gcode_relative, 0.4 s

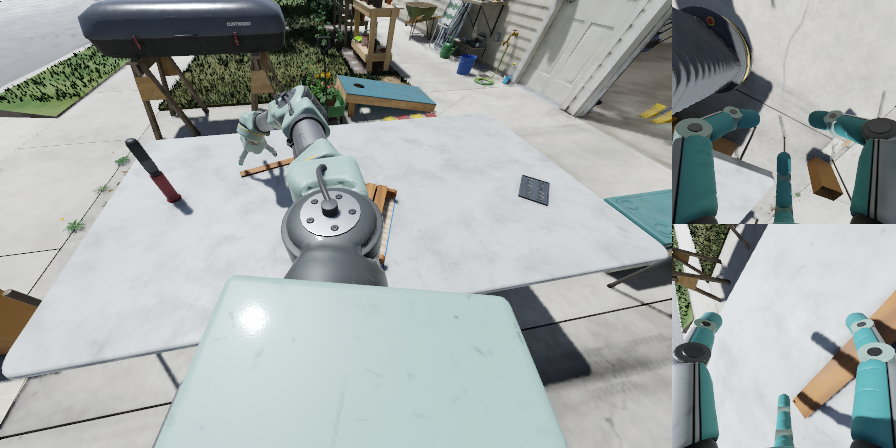R 433 -870 833, 37 -60 -71, -37 60 -71, 142, tips 0 -82 147, 71 41 147, -71 41 147. L 441 328 1031, 0 0 -100, 26 97 0, 60, tips 0 38 139, 33 -19 140, -32 -19 139. Base. Head -85 50. Camera 31 -78 1349, 5 -63 -77, -100 -9 0

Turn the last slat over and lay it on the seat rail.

T1 G91 G1 X6.5 Y-12.9 Z-15.8
T2 G91 G1 X0.0 Y0.0 Z0.0 A0.0 B0.0 C0.0 S60.1
